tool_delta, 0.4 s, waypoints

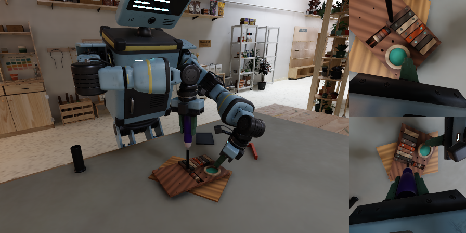R 40 281 678, 0 100 0, 87 0 -49, 34. L 156 428 681, -47 85 25, 47 0 88, 0. Base. Camera 472, -1 31 95, 100 3 0

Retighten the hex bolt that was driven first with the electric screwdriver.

R500500500499500500486 L499500502500500500501 B500500500
